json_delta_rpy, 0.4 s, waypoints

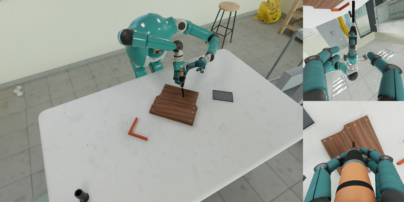R 564 -40 197, 41 -1 -91, 32 -94 15, 25, tips 0 -22 145, 12 22 146, -12 19 146. L 510 84 212, 35 -93 11, 84 36 41, 67, tips 0 43 145, 12 -41 147, -12 -41 147. Base. Camera 1275 -611 1065, -58 28 -77, 45 89 -1

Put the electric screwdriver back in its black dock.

{"right": {"position": {"x": 5.6, "y": 1.2, "z": -1.0}, "rotation": {"roll": -0.7, "pitch": -1.2, "yaw": 2.1}, "grip": 0.08, "thumb": {"thumb_x": 0.0, "thumb_y": 14.0, "thumb_z": -5.0}, "index": {"index_x": 0.0, "index_y": -13.1, "index_z": -4.1}, "middle": {"middle_x": 0.0, "middle_y": -7.0, "middle_z": -2.7}}, "left": {"position": {"x": 0.8, "y": -7.4, "z": 0.8}, "rotation": {"roll": -3.3, "pitch": 0.1, "yaw": 0.0}, "grip": 0.56, "thumb": {"thumb_x": 0.0, "thumb_y": 1.2, "thumb_z": 0.3}, "index": {"index_x": 0.0, "index_y": -1.8, "index_z": 0.1}, "middle": {"middle_x": 0.0, "middle_y": -1.6, "middle_z": 0.0}}, "base": {"forward": 0.5, "left": 0.3, "turn_left": 0.0}}
